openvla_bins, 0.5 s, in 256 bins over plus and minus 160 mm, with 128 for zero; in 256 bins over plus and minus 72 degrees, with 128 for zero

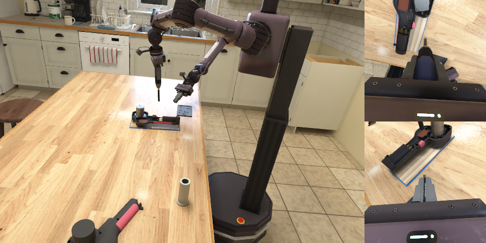R -40 -128 1556, -55 75 -37, -74 -23 63, 2. L -130 -247 1360, 2 81 59, -24 -57 79, 32. Base. Camera 725, 9 -87 -48

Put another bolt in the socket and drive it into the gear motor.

99 134 92 108 104 156 1 158 124 131 139 191 168 0 128 128 128
